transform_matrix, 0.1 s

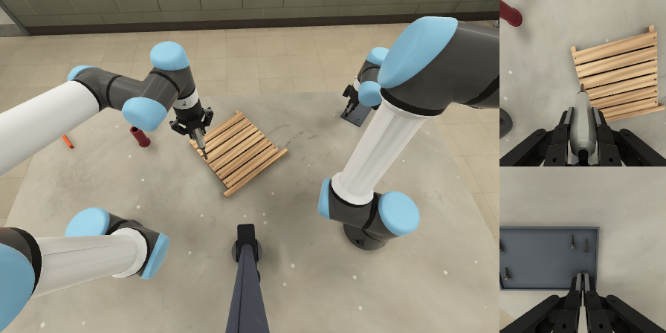R 556 -471 28, 0 0 -100, -77 63 0, 2. L 355 144 214, 0 -1 -100, 38 -93 1, 27. Camera -97 -3 844, 45 -2 -89, -5 -100 0
right matrix: -0.634 -0.773 0.003 0.556 -0.773 0.634 0.000 -0.471 -0.002 -0.003 -1.000 0.028; gripper: 0.002
left matrix: 0.926 0.378 -0.001 0.355 0.378 -0.926 -0.015 0.144 -0.006 0.013 -1.000 0.214; gripper: 0.027

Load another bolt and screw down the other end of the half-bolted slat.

right matrix: -0.634 -0.773 0.003 0.556 -0.773 0.634 -0.001 -0.471 -0.001 -0.003 -1.000 0.028; gripper: 0.000
left matrix: 0.926 0.378 -0.002 0.354 0.378 -0.926 -0.012 0.142 -0.007 0.011 -1.000 0.213; gripper: 0.017
